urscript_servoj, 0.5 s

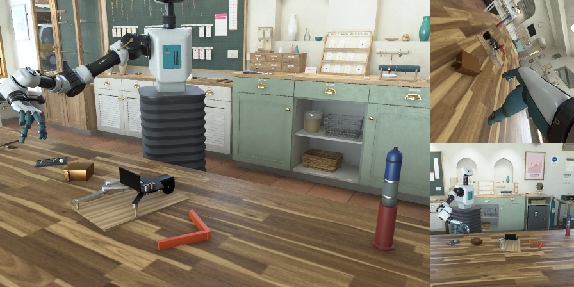R joints 31 56 68 90 -66 -75, 550 -547 144, 42 -5 -91, 64 72 26, 96, tips 15 -13 123, 24 106 124, 6 106 125, -10 40 66, -21 39 60. Torso joints 308. Base. Camera 1915 -212 474, -94 21 -27, 22 98 0
servoj([0.5485, 0.9736, 1.1882, 1.5765, -1.1564, -1.3068])
rq_move(0)
set_thumb([0.015, -0.013, 0.123])
set_index([0.024, 0.106, 0.124])
set_middle([0.006, 0.106, 0.125])
set_ring([-0.010, 0.040, 0.066])
set_little([-0.021, 0.039, 0.060])
set_torso([0.308])
set_base([0.000, 0.000, 0.0000])

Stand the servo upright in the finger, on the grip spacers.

servoj([0.4140, 0.9744, 1.4061, 1.4078, -1.0085, -1.0480])
set_thumb([0.015, -0.012, 0.123])
set_index([0.024, 0.106, 0.125])
set_ring([-0.010, 0.041, 0.065])
